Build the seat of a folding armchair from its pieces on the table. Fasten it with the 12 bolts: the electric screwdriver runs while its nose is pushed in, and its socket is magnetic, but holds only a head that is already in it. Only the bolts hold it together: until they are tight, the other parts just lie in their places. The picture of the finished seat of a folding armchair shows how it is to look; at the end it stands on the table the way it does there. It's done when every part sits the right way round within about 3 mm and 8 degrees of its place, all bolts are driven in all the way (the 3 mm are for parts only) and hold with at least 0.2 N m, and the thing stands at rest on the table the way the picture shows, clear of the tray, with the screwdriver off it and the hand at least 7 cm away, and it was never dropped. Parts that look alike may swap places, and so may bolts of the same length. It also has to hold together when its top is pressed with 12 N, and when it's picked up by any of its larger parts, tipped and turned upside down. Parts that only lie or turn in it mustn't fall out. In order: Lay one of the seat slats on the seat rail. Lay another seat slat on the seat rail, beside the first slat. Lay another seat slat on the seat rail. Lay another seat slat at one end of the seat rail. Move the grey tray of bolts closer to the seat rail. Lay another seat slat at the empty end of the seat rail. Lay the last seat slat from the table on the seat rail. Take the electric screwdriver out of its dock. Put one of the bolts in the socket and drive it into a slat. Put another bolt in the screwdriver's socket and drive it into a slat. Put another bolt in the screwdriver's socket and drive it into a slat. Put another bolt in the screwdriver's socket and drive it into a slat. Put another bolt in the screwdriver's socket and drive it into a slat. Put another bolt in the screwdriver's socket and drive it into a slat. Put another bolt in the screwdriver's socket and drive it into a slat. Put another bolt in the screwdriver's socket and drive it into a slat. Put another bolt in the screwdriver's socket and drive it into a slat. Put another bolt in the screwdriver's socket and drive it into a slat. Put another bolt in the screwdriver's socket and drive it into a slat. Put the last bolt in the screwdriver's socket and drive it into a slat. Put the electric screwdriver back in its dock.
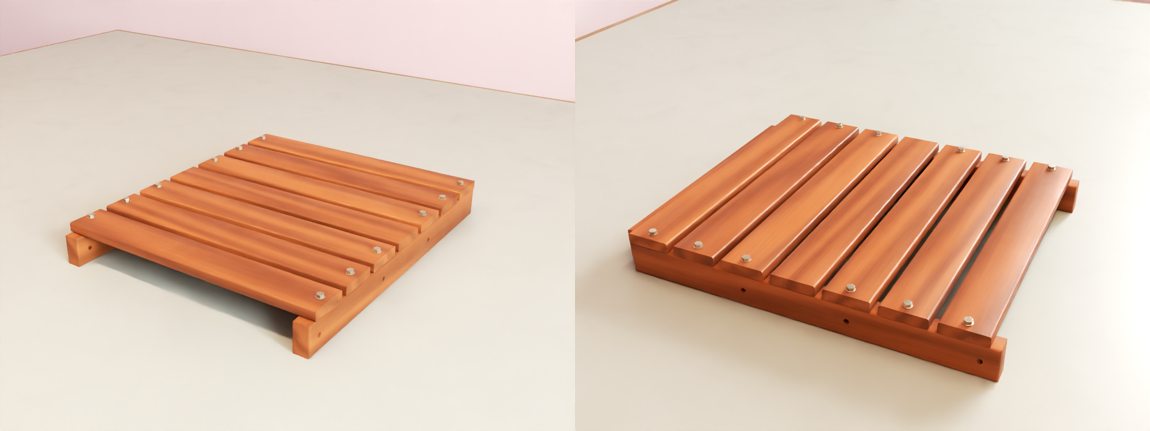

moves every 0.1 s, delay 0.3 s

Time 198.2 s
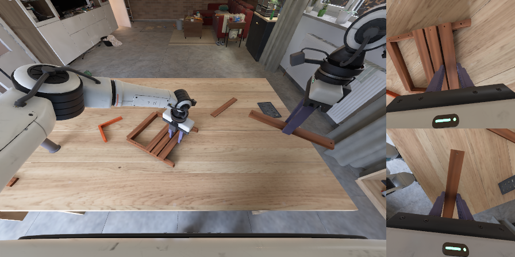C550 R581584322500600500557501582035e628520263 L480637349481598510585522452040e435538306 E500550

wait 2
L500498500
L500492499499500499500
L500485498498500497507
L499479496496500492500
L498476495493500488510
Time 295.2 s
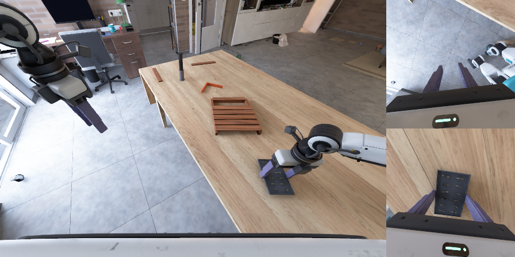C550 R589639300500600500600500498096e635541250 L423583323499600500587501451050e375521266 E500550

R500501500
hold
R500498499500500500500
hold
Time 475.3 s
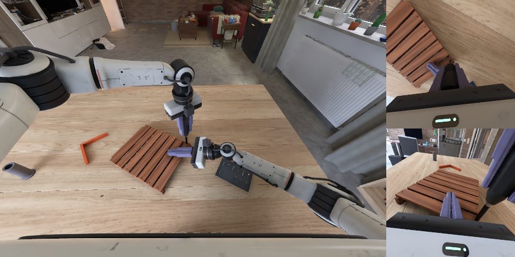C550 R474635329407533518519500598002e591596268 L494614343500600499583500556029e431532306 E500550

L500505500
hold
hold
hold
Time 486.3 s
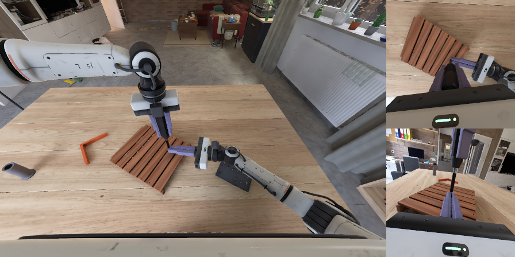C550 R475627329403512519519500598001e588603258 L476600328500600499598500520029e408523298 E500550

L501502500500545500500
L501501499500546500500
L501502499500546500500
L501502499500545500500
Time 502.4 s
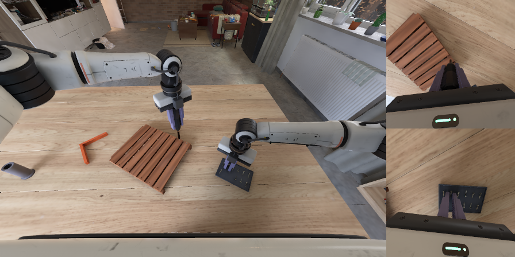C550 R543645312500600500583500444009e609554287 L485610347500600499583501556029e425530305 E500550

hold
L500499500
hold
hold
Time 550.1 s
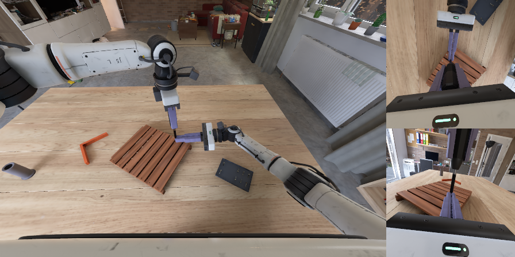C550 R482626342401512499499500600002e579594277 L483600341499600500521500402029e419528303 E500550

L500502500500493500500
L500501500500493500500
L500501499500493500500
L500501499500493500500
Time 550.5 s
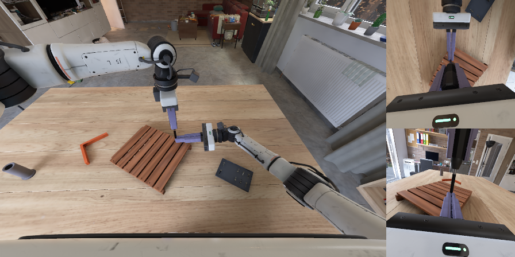C550 R482627342401512499499500600002e579594277 L483601341499600500519500402029e418529303 E500550

L500501500500494500500
hold
hold
hold
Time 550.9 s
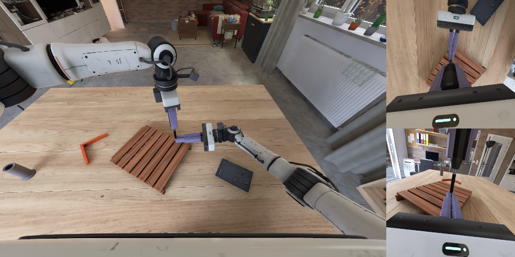C550 R482627342401512499499500600002e578594277 L483601341499600500529501404029e418528303 E500550

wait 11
R500499499500500501514
R500499499500500501508
hold
L500501500500499500500
hold
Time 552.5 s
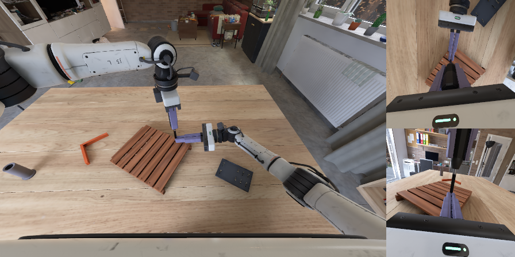C550 R482627342401512499499500600002e578594277 L483601341499600500530500405029e419528303 E500550

R500502500
R500502500500500499497
L500499500
hold
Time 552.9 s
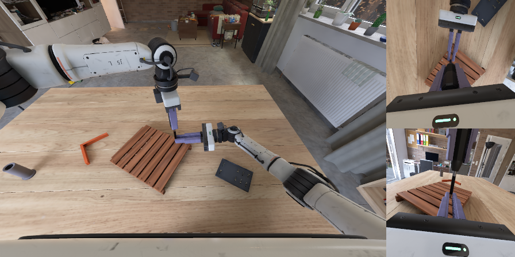C550 R482626342401511499499500600010e578594277 L483601341499600500531500405029e419528303 E500550

R501501500500500500500
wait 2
R501500500
R507500500
R515498500
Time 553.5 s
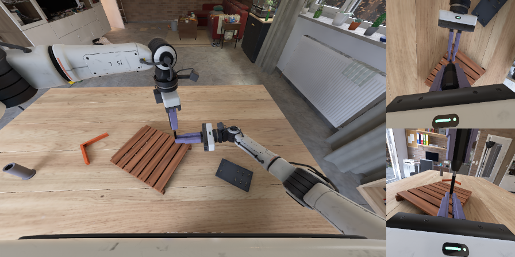C550 R482627342401511499499500600009e578594277 L483602341499600500531500405029e419529303 E500550

R524492499 L498499500500500501500
R529483497 L494500501
R529473489501499500505 L494499504
R527467480502496498500 L487499510
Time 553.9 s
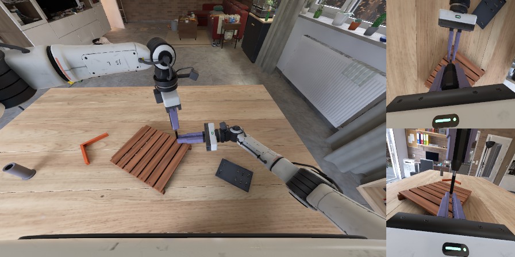C550 R485626342401512499499500600007e580594276 L484601341502600500531499405029e418529303 E500550

R525475468508488492500 L476500518
R523489458514480486500 L468502524
R523503456518474480500 L464502528
R526512459521471476500 L464502529
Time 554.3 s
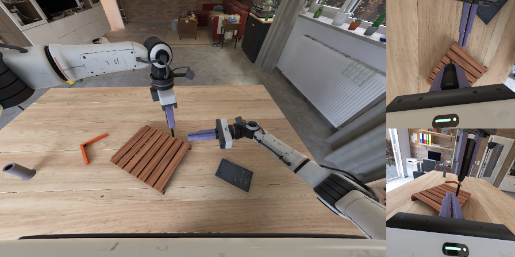C550 R498614335401516495494497600004e595591271 L479601344499600500531500405029e417529302 E500550

R532515466522472472500 L467505526
R537516473522475470500 L473509521
R541513483522478468500 L484512512
R544508491523481466500 L494514504
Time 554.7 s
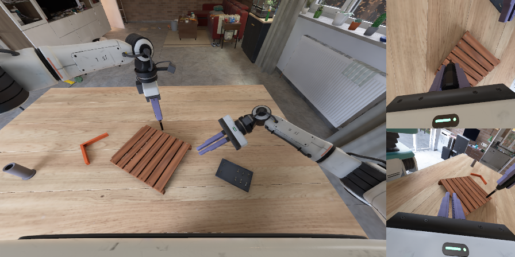C550 R509616316420551469454479586009e606580274 L463603357500600499531499405029e413531301 E500550

R546501499525484466500 L499509500
R546499503525487468500
R542510501519490475500
R535524497513494484500
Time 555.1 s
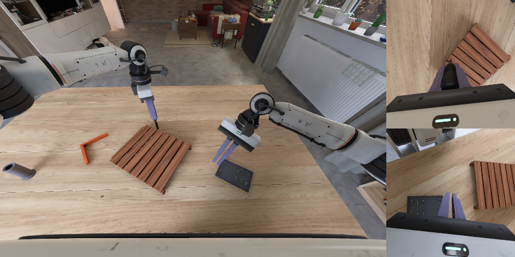C550 R527621309466591476421486559009e611566279 L457609361499600500531500405029e413534301 E500550

R527534492506497492500
R519537489
R513529490500500500500
R509519493
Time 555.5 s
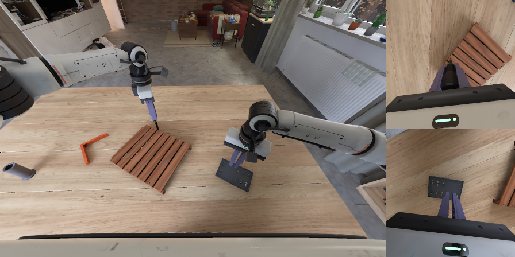C550 R544628308499600499412499547009e614561279 L457609361500600500531500405029e413534301 E500550

R505509497
hold
R500500500
hold
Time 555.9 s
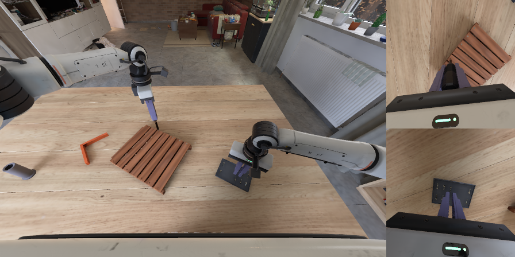C550 R549639304500600499412500547009e618564273 L457609361500600500531500405029e413534301 E500550

hold
hold
hold
hold
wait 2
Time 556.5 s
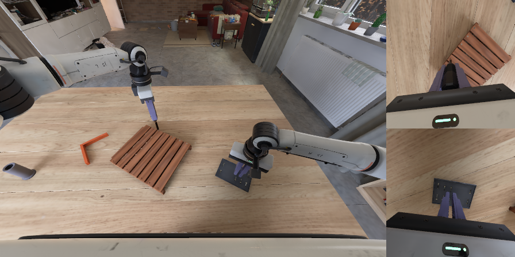C550 R549639304500600499412500547009e618564272 L457609361500600500531500405029e413534301 E500550

hold
hold
hold
hold
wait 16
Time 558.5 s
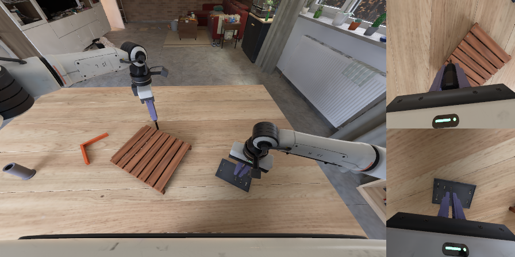C550 R549639304500600499412500547009e618564272 L457609361500600500531500405029e413534301 E500550

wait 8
R499502499 L501499501
R499505497 L502499501
R499508496 L503500501
R498508496 L502501501
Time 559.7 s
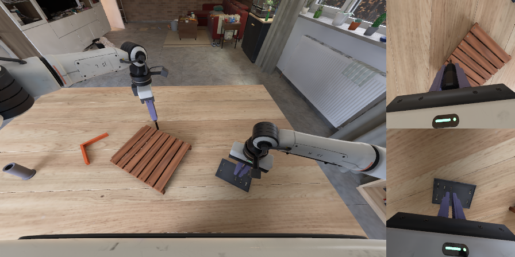C550 R549639304500600499412500547009e618564272 L457609361500600500531500405029e413534301 E500550

R498508497 L501502500
R500507499
R501506500 L499501500
R501505500 L499501500
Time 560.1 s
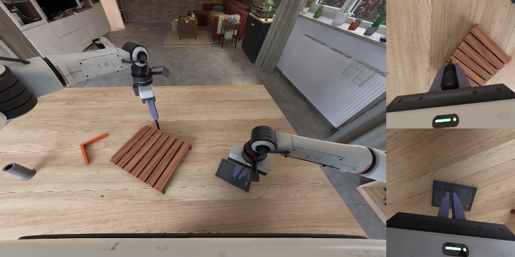C550 R549642303500600499412500547009e618566272 L458609362500600500531500405029e414535302 E500550

R500503500
R500502500 L500500500
R500502499 L501500500
R500503499 L501501500
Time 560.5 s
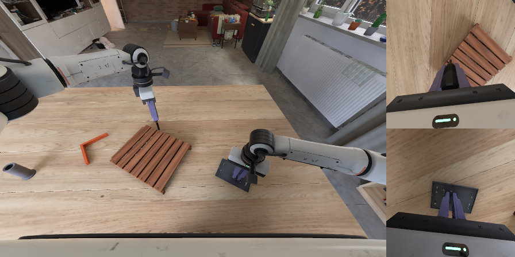C550 R549645303500600499412500547009e618567272 L458610362500600500531500405029e414535302 E500550

L500501500
R500501500
R500501500 L500500500
L500501500
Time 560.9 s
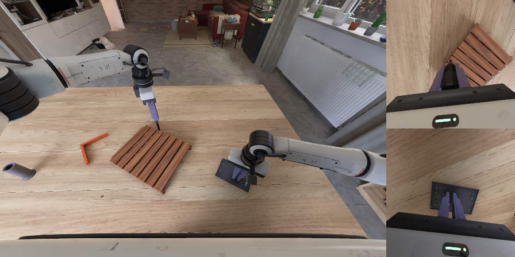C550 R549646302500600499412500547009e618567272 L458611362500600500531500405029e414535302 E500550

R500501500500501500491 L500501500
L500501500
R500501500500500500500
hold
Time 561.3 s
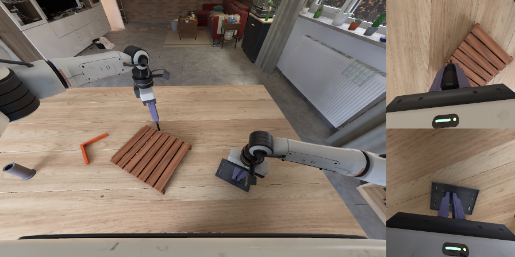C550 R549646302500600499412500547009e618567272 L458612362500600500531500405029e414536302 E500550

hold
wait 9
R500497500 L500500500
R501489500 L500501500
R499479501 L500502500
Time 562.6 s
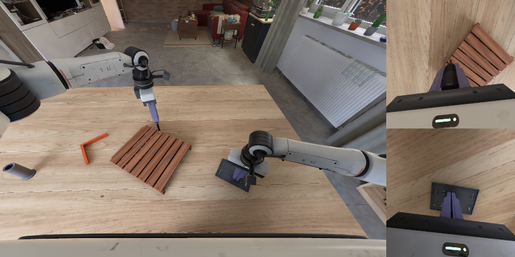C550 R549646302500600499412500547002e618567272 L458612362500600500531500405029e414536302 E500550

R494471502 L500503500
R487464504 L500503500
R481459507 L500503500
R474461508497501503500 L499504500
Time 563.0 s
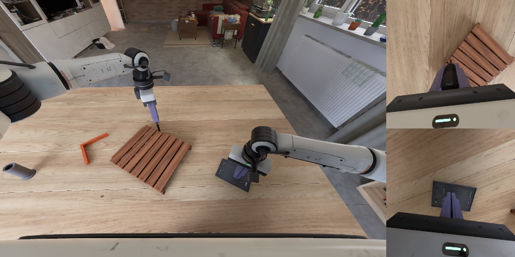C550 R548640303500600500412500547002e618566272 L458613362499600500531500405029e414536302 E500550

R465470507493504508500 L499506500
R456484506490508514500 L500506500
R447497505486512521500
R443502505484515524500 L500505500
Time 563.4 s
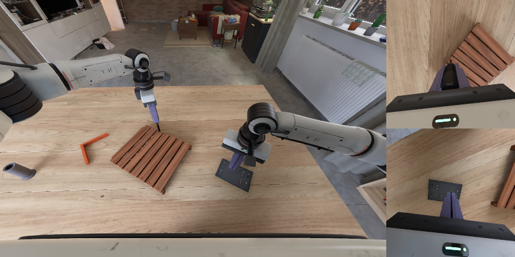C550 R538623306496600497413498549002e613561280 L458614362500600500531500405029e414537302 E500550

R443500508484516525500
R444498512485518525500
R446495516485520524500 L500505500
R448493521485522523500 L500506500
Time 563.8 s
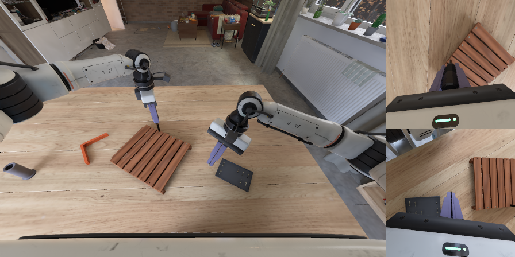C550 R518620308469593481424487563002e605567284 L458614362499600500531500405029e414537302 E500550

R450493527484523523500
R453493532484524522500 L500506500
R455494536484525520500
R459501535486523517500
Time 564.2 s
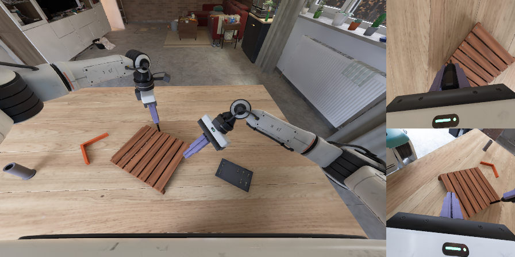C550 R494618315432569477452482586002e598578283 L458614362499600500531500405029e414537302 E500550

R464514530490517513500
R469527523494511508500
R473539516
R476539511
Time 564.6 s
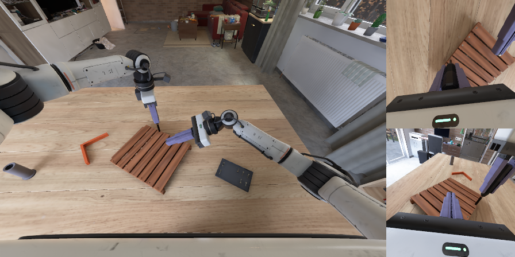C550 R475615330409541491488496599002e587589280 L458615362499600500531500405029e414537302 E500550

R475530505
R478519502 L500506500
R486511501
R494507501
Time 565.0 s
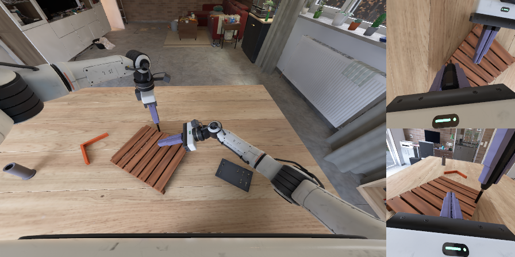C550 R462629338405533497497501600002e570594279 L458615362499600500531500405029e414537302 E500550

R498506500 L501505500
R499506500
R500506501 L500505500
R501508500
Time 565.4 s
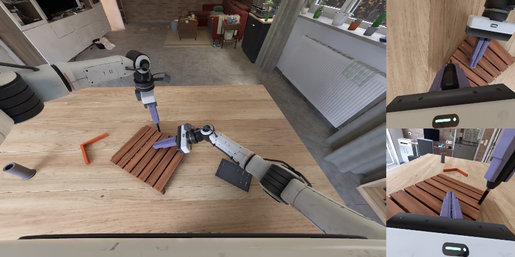C550 R455635339406534498498500600002e562594280 L458615362499600500531500405029e414538302 E500550

L500506500
hold
L500506501
hold
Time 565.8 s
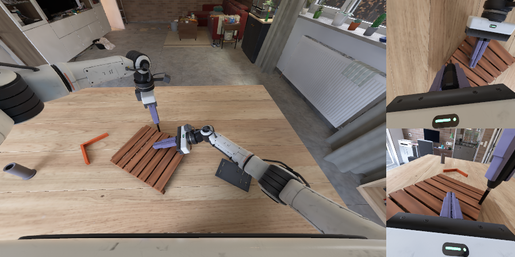C550 R455635339405532498498500600002e561594280 L458615362499600500531500405029e414538302 E500550

hold
L500506500
hold
hold
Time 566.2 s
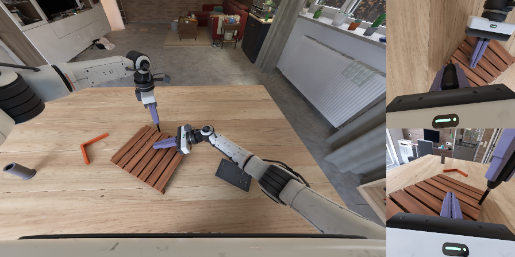C550 R455635339405532498498500600002e561594280 L458615362499600500531500405029e415538302 E500550

L500506501
hold
hold
hold
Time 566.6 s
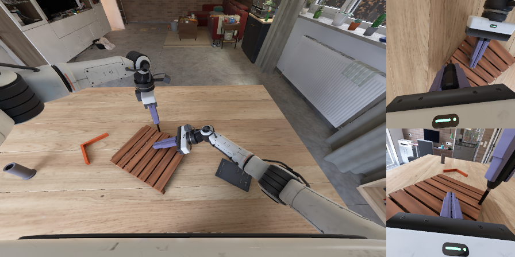C550 R455635339405532498498500600002e561594280 L458615362499600500531500405029e414538302 E500550

L500506501
hold
L500506501
hold
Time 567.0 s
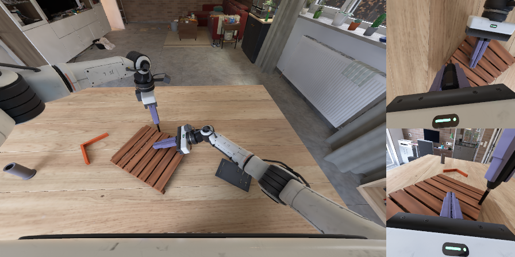C550 R455635339405532498498500600002e561594280 L458615362499600500531500405029e415538303 E500550

hold
L500506501
hold
hold
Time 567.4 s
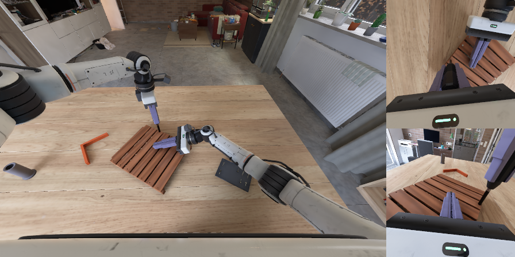C550 R455635339405532498498500600002e561594280 L458616362499600500531500405029e415538303 E500550

hold
L500506501
hold
hold
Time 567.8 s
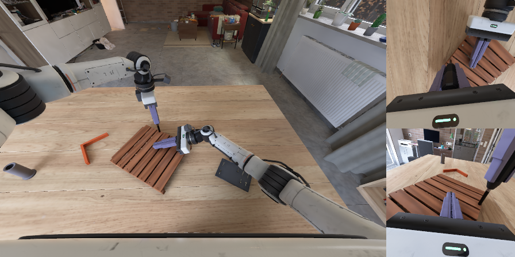C550 R455635339405532498498500600002e561594280 L458616362499600500531500405029e415538303 E500550

hold
hold
hold
hold
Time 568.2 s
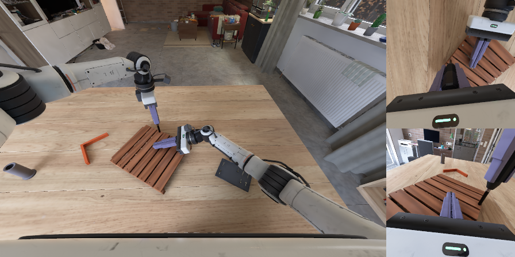C550 R455635339405532498498500600002e561594280 L458616362499600500531500405029e415538303 E500550

hold
hold
hold
hold
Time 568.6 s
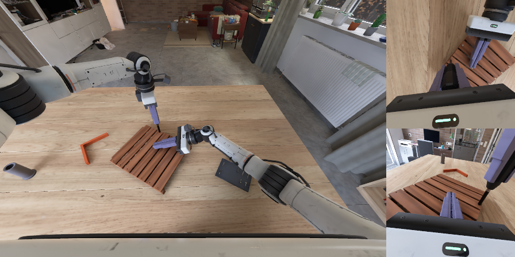C550 R455635339405532498498500600002e561594280 L458616362499600500531500405029e415538303 E500550

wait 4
L500503501
L500498501
L500493501
L500490500
R501508500500501498500 L499483495
L498479486
R501505500 L498474479
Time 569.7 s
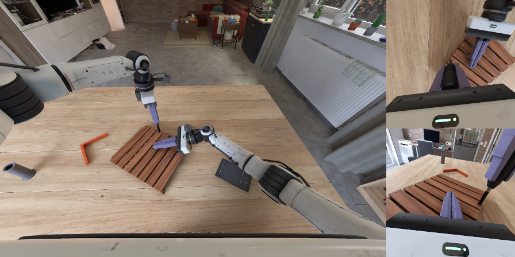C550 R455635339405532498498500600002e561594280 L458615362499600500531500405029e414537302 E500550

R501499500 L497468473
R501491500500500502500 L496468467e477481486
R501482500500500511500 L496477462
R502481499499500515500 L497490464
